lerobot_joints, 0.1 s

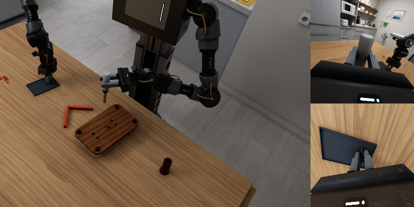R joints 67 57 -115 103 -48 -22 -147, 370 -405 20, 0 0 -100, -99 -14 0, 13. L joints 20 29 -60 125 8 -27 29, 469 -13 304, 66 -75 -4, -75 -66 0, 30. Torso joints 834. Base. Camera 1307 457 1250, -66 -17 -73, -42 89 17
{"right_j1.pos": 66.7, "right_j2.pos": 56.7, "right_j3.pos": -115.0, "right_j4.pos": 103.3, "right_j5.pos": -48.1, "right_j6.pos": -21.7, "right_j7.pos": -146.6, "right_grip.pos": 12, "left_j1.pos": 20.1, "left_j2.pos": 28.6, "left_j3.pos": -60.1, "left_j4.pos": 124.9, "left_j5.pos": 8.4, "left_j6.pos": -27.3, "left_j7.pos": 28.6, "left_grip.pos": 28, "t1.pos": 834.1, "forward.pos": 0.0, "left.pos": 0.0, "turn_left.pos": 0.0}

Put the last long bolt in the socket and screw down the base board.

{"right_j1.pos": 66.0, "right_j2.pos": 56.3, "right_j3.pos": -115.0, "right_j4.pos": 102.6, "right_j5.pos": -47.4, "right_j6.pos": -21.8, "right_j7.pos": -147.0, "right_grip.pos": 12, "left_j1.pos": 20.1, "left_j2.pos": 28.6, "left_j3.pos": -60.1, "left_j4.pos": 125.0, "left_j5.pos": 8.4, "left_j6.pos": -27.3, "left_j7.pos": 28.6, "left_grip.pos": 0, "t1.pos": 834.2, "forward.pos": 0.0, "left.pos": 0.0, "turn_left.pos": 0.0}
